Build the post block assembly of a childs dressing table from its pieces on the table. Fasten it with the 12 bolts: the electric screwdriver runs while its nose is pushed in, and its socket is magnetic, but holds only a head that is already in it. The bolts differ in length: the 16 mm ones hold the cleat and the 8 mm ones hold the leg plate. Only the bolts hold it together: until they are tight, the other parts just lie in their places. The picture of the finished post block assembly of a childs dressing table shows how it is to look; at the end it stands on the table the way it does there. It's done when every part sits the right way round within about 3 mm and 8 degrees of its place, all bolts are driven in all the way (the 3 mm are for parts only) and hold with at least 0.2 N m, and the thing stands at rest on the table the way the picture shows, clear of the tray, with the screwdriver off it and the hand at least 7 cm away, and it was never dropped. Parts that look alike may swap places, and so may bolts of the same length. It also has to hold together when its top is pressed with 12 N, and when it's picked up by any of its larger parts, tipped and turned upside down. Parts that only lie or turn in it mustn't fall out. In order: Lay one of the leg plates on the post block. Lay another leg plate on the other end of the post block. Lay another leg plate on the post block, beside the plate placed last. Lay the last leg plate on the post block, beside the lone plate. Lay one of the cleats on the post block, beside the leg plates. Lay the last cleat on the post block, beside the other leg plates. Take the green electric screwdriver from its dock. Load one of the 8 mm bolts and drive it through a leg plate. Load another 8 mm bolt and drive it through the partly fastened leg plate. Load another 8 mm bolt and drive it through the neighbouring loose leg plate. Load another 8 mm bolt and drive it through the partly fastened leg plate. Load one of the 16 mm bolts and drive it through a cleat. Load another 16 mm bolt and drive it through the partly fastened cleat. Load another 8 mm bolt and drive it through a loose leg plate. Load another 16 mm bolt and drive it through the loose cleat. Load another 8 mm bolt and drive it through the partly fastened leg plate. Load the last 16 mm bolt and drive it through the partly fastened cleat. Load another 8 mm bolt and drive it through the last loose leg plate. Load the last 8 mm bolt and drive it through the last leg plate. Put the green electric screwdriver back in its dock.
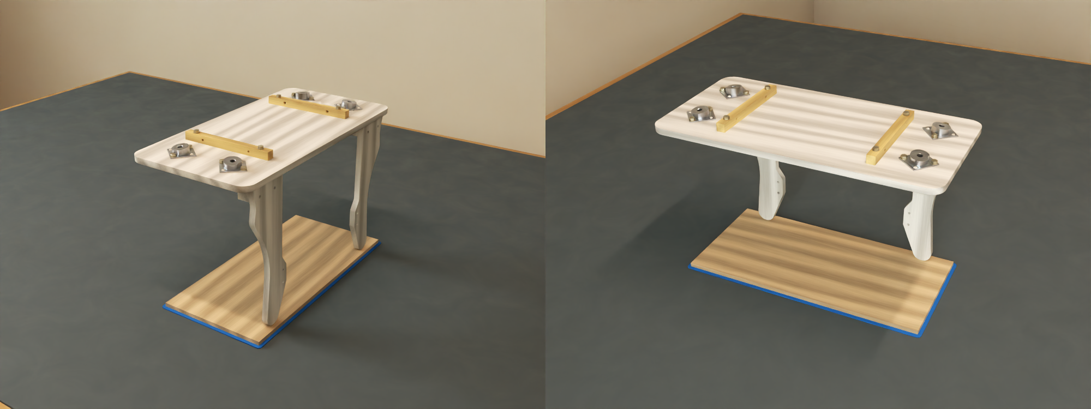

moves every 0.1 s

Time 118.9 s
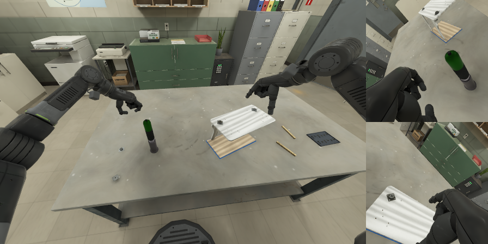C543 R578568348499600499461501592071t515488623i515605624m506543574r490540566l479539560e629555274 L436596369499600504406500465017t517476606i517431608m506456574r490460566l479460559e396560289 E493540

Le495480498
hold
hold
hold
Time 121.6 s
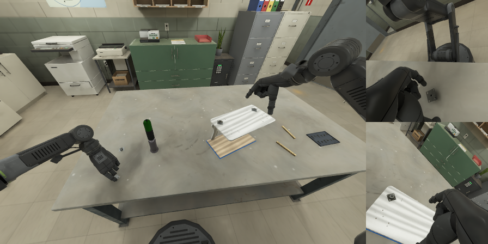C543 R578568348499600499461501592071t515488623i515605624m506543574r490540566l479539560e629556275 L416642314501600507424496565047t515496623i515411624m506456574r490460566l479460559e375571261 E493540

L500504499500500500500
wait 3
L500499500
hold
hold
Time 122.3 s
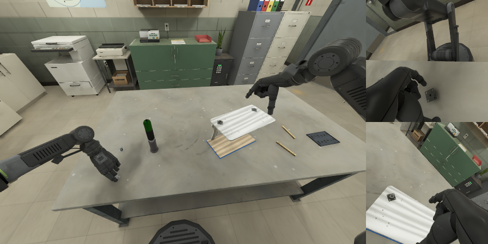C543 R578568348499600499461501592071t515488623i515605624m506543574r490540566l479539560e629556275 L416643314500600507423496564047t515496623i515411624m506456574r490460566l479460559e375572261 E493540

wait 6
L500501499
L500504499
L500506499
L500506500
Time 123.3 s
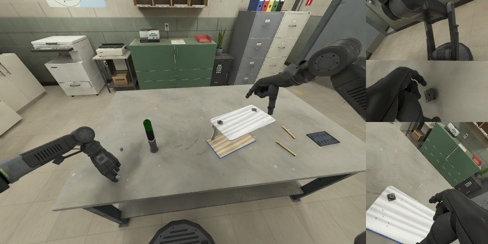C543 R578568348499600499461501592071t515488623i515605624m506543574r490540566l479539560e629556275 L416644314500600507423496564047t515496623i515411624m506456574r490460566l479460559e375572261 E493540

L500505500
L500504500
L500503499
L500502499
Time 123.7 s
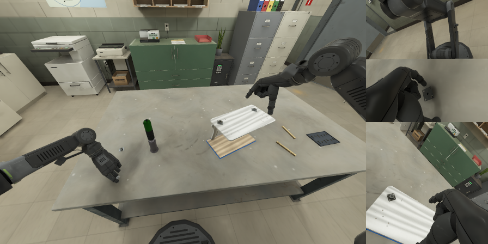C543 R578568348499600499461501592071t515488623i515605624m506543574r490540566l479539560e629556275 L416646314500600507423496564047t515496623i515411624m506456574r490460566l479460559e376573262 E493540

L500502499
hold
L500501499
L499501499
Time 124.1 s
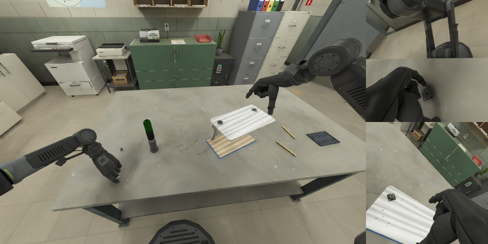C543 R578568348499600499461501592071t515488623i515605624m506543574r490540566l479539560e629556275 L416647314500600507423496564047t515496623i515411624m506456574r490460566l479460559e376574262 E493540

L499501499
L500501499
L500502499
L500499499
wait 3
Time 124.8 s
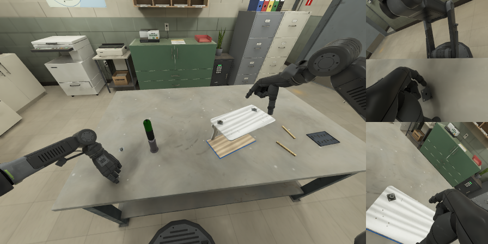C543 R578568348499600499461501592071t515488623i515605624m506543574r490540566l479539560e629556275 L416647314501600507423496564047t515496623i515411624m506456574r490460566l479460559e376574262 E493540

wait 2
Li501500500
L498500501
L496500504
L495500506
L495499506i500502501
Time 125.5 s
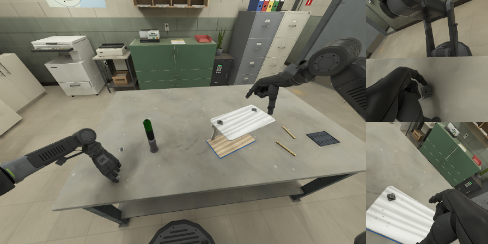C543 R578568348499600499461501592071t515488623i515605624m506543574r490540566l479539560e629556275 L415647315501600507423496564048t515496623i516409624m506456574r490460566l479460559e376574263 E493540

L495498505
L495496505i500503500
L496495505
L496494504i499500500
